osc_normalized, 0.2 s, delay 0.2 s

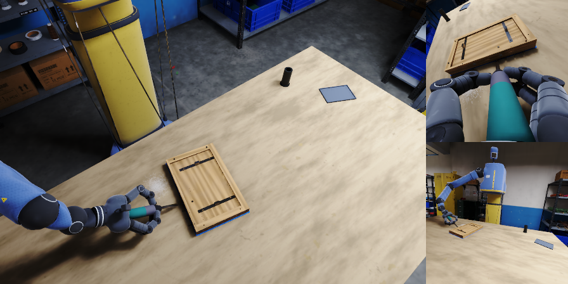R 692 -257 55, 15 82 -56, 86 -39 -34, 17, tips 0 -20 157, 15 20 159, -15 19 158. Base. Camera 1115 -348 954, -47 37 -80, 61 79 1

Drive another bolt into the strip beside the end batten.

[0.004, 0.009, -0.002, 0.000, 0.000, 0.000, 0.98, 0.000, 0.000, 0.000, 0.000, 0.000, 0.000, 0.000, 0.000, 0.000, 0.000, 0.000, 0.000]
